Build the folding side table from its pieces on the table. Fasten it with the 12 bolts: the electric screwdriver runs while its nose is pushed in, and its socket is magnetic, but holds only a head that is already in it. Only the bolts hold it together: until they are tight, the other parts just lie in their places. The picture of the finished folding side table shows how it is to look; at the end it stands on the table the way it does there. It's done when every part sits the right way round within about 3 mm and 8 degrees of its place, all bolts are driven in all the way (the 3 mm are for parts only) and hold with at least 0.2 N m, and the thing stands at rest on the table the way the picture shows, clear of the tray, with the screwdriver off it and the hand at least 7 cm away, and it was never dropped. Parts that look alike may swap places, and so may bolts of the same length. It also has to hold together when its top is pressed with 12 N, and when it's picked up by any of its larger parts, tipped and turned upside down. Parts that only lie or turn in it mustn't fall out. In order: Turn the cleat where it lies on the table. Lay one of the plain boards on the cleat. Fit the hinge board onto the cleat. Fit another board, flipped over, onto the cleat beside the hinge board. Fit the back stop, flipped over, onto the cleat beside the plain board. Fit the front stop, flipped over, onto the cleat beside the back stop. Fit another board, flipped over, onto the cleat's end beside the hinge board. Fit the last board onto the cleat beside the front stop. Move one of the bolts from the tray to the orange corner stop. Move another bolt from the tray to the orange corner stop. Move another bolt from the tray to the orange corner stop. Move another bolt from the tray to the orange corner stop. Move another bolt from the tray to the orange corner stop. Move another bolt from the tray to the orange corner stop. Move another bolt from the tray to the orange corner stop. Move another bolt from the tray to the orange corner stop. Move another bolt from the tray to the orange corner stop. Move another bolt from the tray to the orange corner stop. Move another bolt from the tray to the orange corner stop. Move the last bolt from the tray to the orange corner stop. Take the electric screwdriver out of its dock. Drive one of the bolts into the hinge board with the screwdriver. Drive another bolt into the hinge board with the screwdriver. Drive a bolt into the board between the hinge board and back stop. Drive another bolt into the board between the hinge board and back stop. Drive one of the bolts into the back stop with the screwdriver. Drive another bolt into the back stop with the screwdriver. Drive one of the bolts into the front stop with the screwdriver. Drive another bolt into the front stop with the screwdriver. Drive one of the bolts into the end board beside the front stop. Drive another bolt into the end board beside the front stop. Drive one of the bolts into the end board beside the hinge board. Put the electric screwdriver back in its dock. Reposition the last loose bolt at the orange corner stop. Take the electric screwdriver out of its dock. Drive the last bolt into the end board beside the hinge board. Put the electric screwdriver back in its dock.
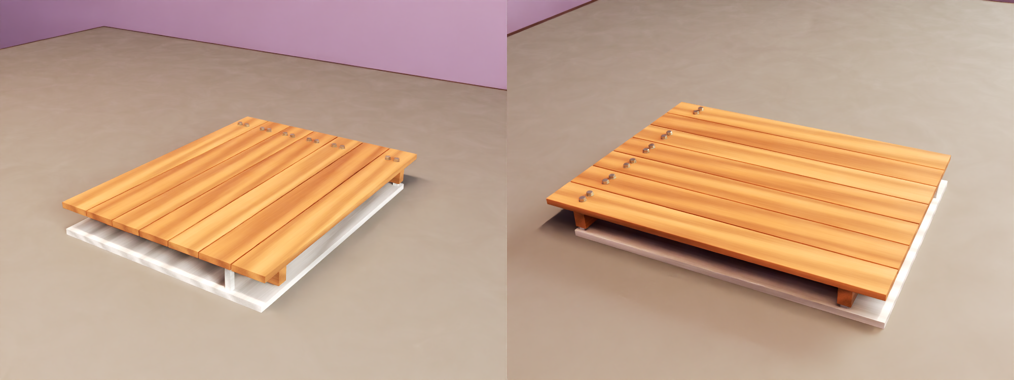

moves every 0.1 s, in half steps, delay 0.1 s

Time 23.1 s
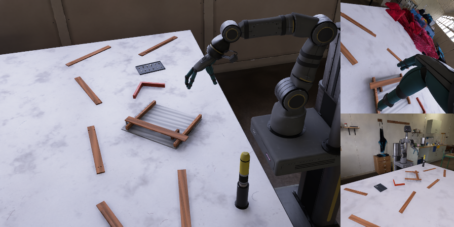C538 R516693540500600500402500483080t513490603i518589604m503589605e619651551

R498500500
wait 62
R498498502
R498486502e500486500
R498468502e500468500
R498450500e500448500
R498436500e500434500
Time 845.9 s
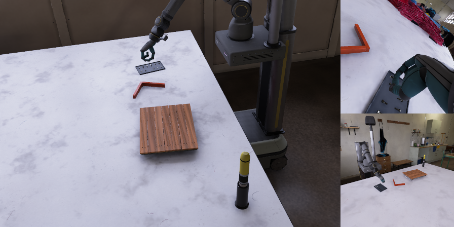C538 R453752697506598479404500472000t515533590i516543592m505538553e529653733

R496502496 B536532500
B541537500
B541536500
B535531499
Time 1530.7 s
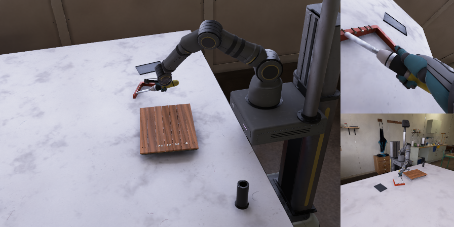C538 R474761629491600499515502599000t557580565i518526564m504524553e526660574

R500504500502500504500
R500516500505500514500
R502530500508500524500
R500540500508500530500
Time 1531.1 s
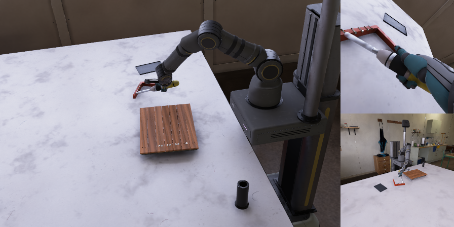C538 R474762629489599500515502599000t557580565i518526564m504524553e526660573

R498538498502502530500
R496526496486504525500
R495512492469508518500
R493500490457508513500
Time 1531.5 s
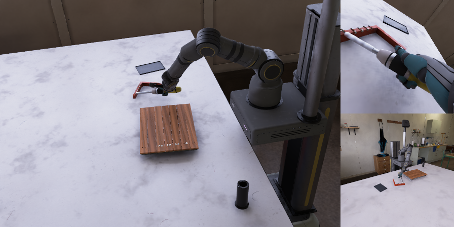C538 R474768629473596502515502599000t557580565i518526564m504524553e524664566

R493494488451508511500
R493492488449508510500
R493490488449508510500
R493490488449508510500
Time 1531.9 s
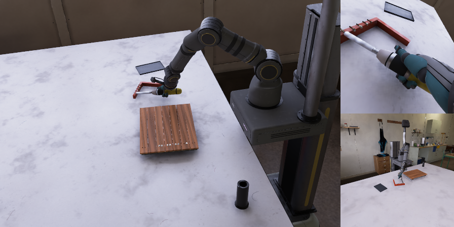C538 R473768626465591479519529594000t557580565i518526564m504524553e530658585

R493488488449508512500
R493486488447508512500
R493484490447508512500
R493482490447508510500
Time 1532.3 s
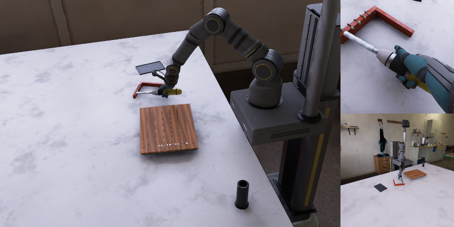C538 R472767623458580458520554582000t557580565i518526564m504524553e538657602

R493484492453506509500
R494486496466504506500
R496490498
hold
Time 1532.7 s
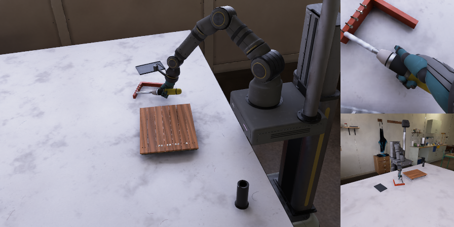C538 R471765622452567443520572567000t557580565i518526564m504524553e544660612

hold
hold
hold
hold
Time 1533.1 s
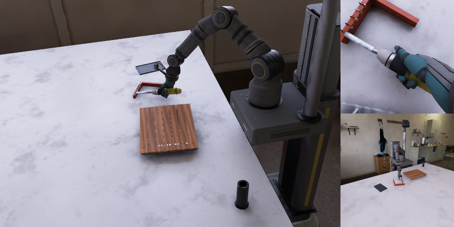C538 R471764622452565442520573565000t557580565i518526564m504524553e544660612

hold
hold
hold
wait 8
R498500502512496497500
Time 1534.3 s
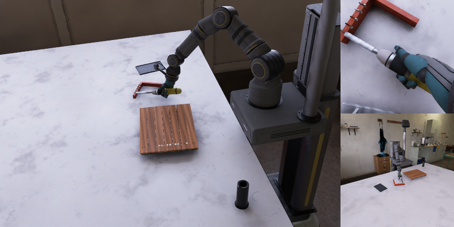C538 R471764622452565442520573565000t557580565i518526564m504524553e545660612

R500504504528494494500
R500506506539492489500e462478436
R501506508547492489500
R501506510549490487500
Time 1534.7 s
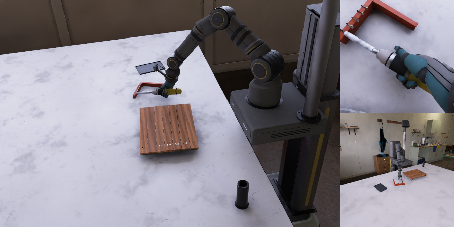C538 R471766623455574449520564574000t557580565i518526564m504524553e542659608

R501504512551490486500
R501502512551490486500
R501500510553490488500
R501500510553492488500
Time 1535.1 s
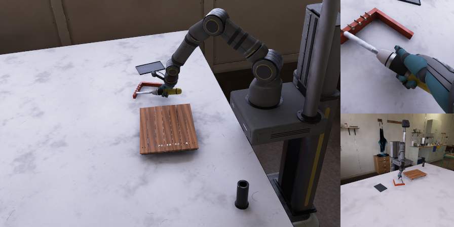C538 R472768625463588471519538591000t557580565i518526564m504524553e532657590

R501500510553492488500
R501498512553492486500
R501496512551490486500
R499496510541492489500
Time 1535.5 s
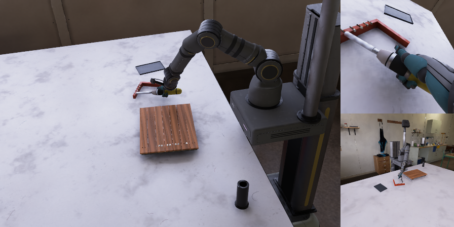C538 R473768627469595491517515597000t557580565i518526564m504524553e526660576

hold
hold
hold
R498496500502500500500
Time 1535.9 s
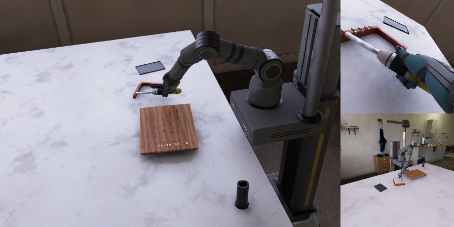C538 R473768629472596504515500599000t557580565i518526563m504524552e523666564

hold
hold
hold
hold
